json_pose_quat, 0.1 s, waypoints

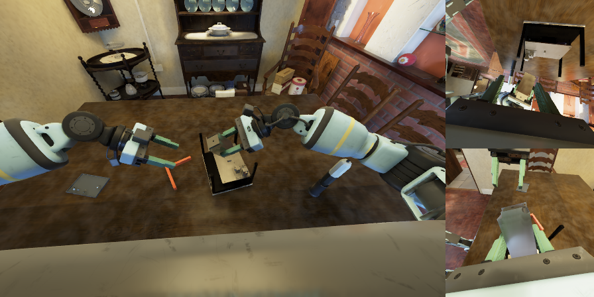R 468 -25 259, 0 84 -54, 96 16 25, 50. L 427 130 274, 0 -82 -58, 100 0 0, 63. Base. Camera 142 -5 633, 64 -4 -77, -6 -100 0
{"right": {"position": [0.468, -0.025, 0.259], "rotation": [0.284, -0.522, -0.707, -0.384], "gripper": 0.050}, "left": {"position": [0.427, 0.130, 0.274], "rotation": [0.325, 0.628, 0.627, -0.327], "gripper": 0.063}, "base": [0.000, 0.000, 0.000]}

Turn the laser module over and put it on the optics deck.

{"right": {"position": [0.497, -0.043, 0.241], "rotation": [0.184, -0.432, -0.812, -0.346], "gripper": 0.040}, "left": {"position": [0.418, 0.176, 0.277], "rotation": [0.240, 0.665, 0.664, -0.242]}}
